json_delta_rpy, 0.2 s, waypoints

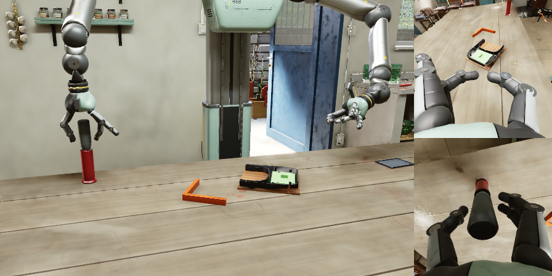R 310 -637 919, -1 3 -100, 10 100 3, 56, tips 0 -38 144, 23 36 146, 0 36 146, -23 102 130. L 441 197 942, 16 -91 -38, -97 -8 -21, 14, tips 0 16 129, 23 -95 136, 0 -15 131, -23 -103 129. Base. Camera 1482 -562 1211, -93 27 -26, 28 96 0

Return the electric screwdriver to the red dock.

{"right": {"position": {"x": 0.2, "y": -0.3, "z": 4.6}, "rotation": {"roll": -0.1, "pitch": -0.1, "yaw": 0.0}, "grip": 0.45, "thumb": {"thumb_x": 0.0, "thumb_y": -0.4, "thumb_z": 0.0}, "index": {"index_x": 0.0, "index_y": 0.4, "index_z": 0.0}, "middle": {"middle_x": 0.0, "middle_y": 0.1, "middle_z": -0.1}, "ring": {"ring_x": 0.0, "ring_y": 0.3, "ring_z": -0.3}}, "left": {"position": {"x": 0.0, "y": 0.0, "z": 0.1}, "rotation": {"roll": -0.1, "pitch": 0.0, "yaw": 0.0}, "thumb": {"thumb_x": 0.0, "thumb_y": -0.3, "thumb_z": -0.1}, "index": {"index_x": 0.0, "index_y": -3.9, "index_z": -3.4}, "middle": {"middle_x": 0.0, "middle_y": -0.1, "middle_z": 0.4}, "ring": {"ring_x": 0.0, "ring_y": -0.1, "ring_z": -0.1}}, "base": {"forward": 0.0, "left": -0.2, "turn_left": 0.0}}
